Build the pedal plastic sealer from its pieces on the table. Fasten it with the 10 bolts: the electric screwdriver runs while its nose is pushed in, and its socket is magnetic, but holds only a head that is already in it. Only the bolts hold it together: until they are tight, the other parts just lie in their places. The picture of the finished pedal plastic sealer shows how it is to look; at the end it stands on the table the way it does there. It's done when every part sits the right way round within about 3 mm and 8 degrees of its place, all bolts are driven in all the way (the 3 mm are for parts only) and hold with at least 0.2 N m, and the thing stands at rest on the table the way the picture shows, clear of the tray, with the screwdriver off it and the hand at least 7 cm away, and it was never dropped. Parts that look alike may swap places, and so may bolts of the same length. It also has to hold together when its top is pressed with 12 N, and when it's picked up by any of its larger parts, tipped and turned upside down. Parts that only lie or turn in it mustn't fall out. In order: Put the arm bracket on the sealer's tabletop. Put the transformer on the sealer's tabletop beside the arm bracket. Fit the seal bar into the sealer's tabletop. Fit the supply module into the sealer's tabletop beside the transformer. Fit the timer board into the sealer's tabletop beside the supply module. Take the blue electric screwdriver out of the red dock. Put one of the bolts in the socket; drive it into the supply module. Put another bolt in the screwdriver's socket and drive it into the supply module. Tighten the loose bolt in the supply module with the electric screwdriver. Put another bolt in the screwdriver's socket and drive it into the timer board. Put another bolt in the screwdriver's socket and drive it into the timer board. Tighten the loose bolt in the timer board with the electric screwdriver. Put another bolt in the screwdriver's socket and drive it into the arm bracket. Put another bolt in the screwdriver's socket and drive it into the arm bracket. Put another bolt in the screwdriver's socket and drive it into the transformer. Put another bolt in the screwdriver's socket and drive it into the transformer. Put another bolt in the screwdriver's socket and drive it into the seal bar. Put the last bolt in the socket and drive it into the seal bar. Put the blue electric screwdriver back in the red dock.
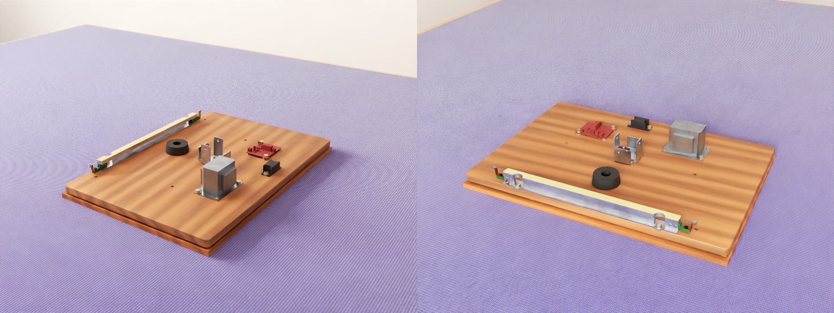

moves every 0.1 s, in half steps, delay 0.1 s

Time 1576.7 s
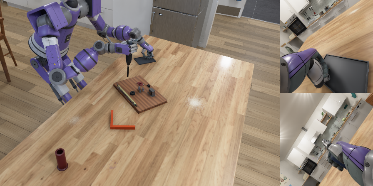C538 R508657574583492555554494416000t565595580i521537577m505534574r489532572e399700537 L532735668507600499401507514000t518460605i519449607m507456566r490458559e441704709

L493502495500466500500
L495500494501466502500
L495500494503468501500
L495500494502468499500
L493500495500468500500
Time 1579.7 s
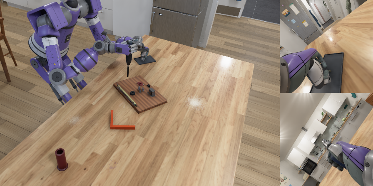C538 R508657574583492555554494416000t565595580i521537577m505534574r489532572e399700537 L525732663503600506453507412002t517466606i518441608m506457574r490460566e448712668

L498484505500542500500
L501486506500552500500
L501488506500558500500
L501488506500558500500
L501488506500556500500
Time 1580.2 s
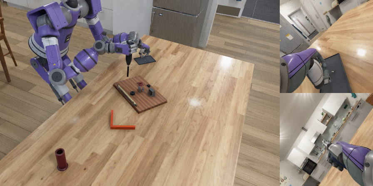C538 R508657574583492555554494416000t565595580i521537577m505534574r489532572e399700537 L525729664505600505420507441002t517466606i518441608m506457574r490460566e443713681

L501488506500556500500e486490570
L499486507498558501500
L501486506498556501500
L502490504497544499500
L502494504499532498500
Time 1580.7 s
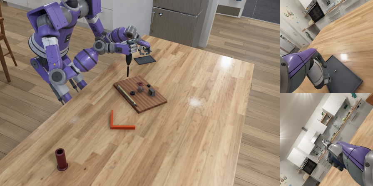C538 R508657574583492555554494416000t565595580i521537577m505534574r489532572e399700537 L526726665507600502401507485002t517466606i518441608m506457574r490460566e440710697

L499496503500518500500
hold
hold
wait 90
L500500500500502500500
L500500500500508500500
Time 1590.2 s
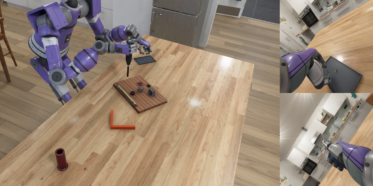C538 R508657574583492555554494416000t565595580i521537577m505534574r489532572e399700537 L526725665507600501401507493002t517466606i518441608m506457574r490460566e440709700

L502500499499518503500
L502500499500530504500
L503500496500542504500
L502500495502554504500
L502500495500558504500
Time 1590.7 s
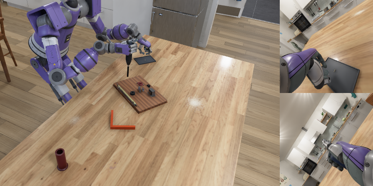C538 R508657574583492555554494416000t565595580i521537577m505534574r489532572e399700537 L526725665504600500402504517002t517466606i518441608m506457574r490460566e442705708

L503500496501562506500
L503500496500562504500
L502498495500564504500
L501500493499562503500
L501500493500562500500
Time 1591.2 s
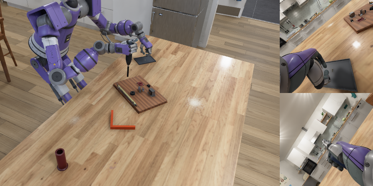C538 R508657574583492555554494416000t565595580i521537577m505534574r489532572e399700537 L526725663500600501425500567002t517466606i518441608m506457574r490460566e449695717

L502502495500564500500
L502500495498562501500e539482493
L502500495498562501500
L503500492500562500500
L502500495500562500500
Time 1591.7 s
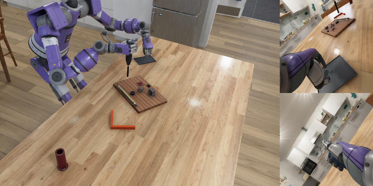C538 R508657574583492555554494416000t565595580i521537577m505534574r489532572e399700537 L527726661500600500473500596002t517466606i518441608m506457574r490460566e460690716

L502500495500562500500
L502498495500562500500
L501498493500562500500
L501500493500564500500
L502500495500564500500
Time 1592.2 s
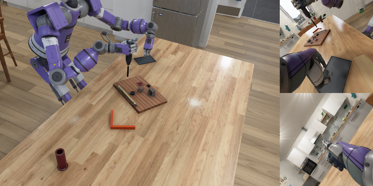C538 R508657574583492555554494416000t565595580i521537577m505534574r489532572e399700537 L527725660500600500529500596002t517466606i518441608m506457574r490460566e472685707

L502498495499560503500
L501498493499562503500e549464459
L503500492497562504500e549452464
L504500495497562504500e548448462
L503500496497560504500e543452456
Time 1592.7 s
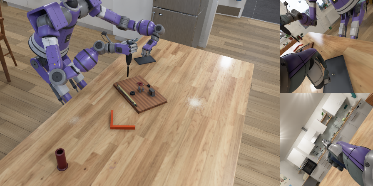C538 R508657574583492555554494416000t565595580i521537577m505534574r489532572e399700537 L528725658497600498575503566002t517466606i518441608m506457574r490460566e484675696

L503498496497554504500e534458456
L502498495497544504500
L500500496499532503500e517480471
L501500497498520501500
hold
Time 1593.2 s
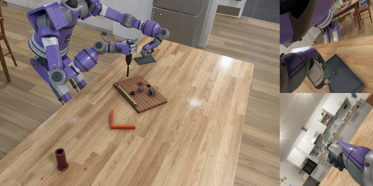C538 R508657574583492555554494416000t565595580i521537577m505534574r489532572e399700537 L528725657493600498595507531002t517466606i518441608m506457574r490460566e490668688

hold
hold
hold
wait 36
L498508505
L496520509
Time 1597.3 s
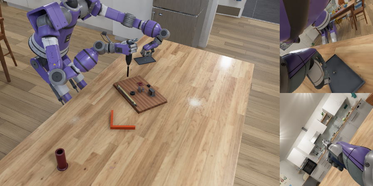C538 R508657574583492555554494416000t565595580i521537577m505534574r489532572e399700537 L528726657493600498595507530002t517466606i518441608m506457574r490460566e490668688

L494534514
L493542517502500499500
L494540514
L496530506
L501518502
